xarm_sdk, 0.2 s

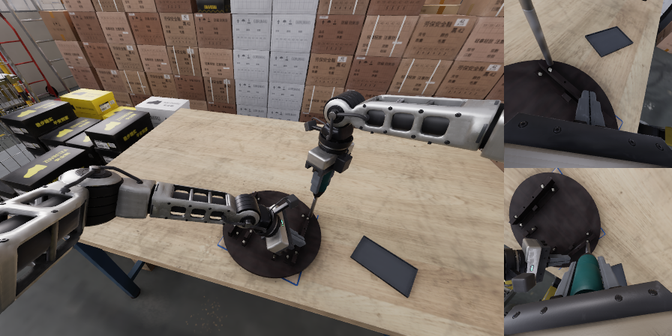R 525 -91 200, 0 0 -100, 75 -66 0, 36. L 437 -59 58, 18 -69 -70, -97 -24 -1, 0. Base. Head 11 40. Camera 123 16 571, 75 15 -64, 19 -98 0
right.set_servo_cartesian([524.7, -90.5, 199.6, 179.9, -0.3, 48.6])
right.set_gripper_position(280)
left.set_servo_cartesian([436.6, -59.0, 58.1, -179.4, -45.5, -76.4])
left.set_gripper_position(3)
base.move(0.0, 0.0, 0.0)
head.move(11.0, 40.0)

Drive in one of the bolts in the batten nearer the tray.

right.set_servo_cartesian([524.9, -90.5, 200.3, 179.9, -0.3, 48.7])
right.set_gripper_position(203)
left.set_servo_cartesian([435.6, -57.6, 53.2, -179.6, -44.9, -76.2])
left.set_gripper_position(40)
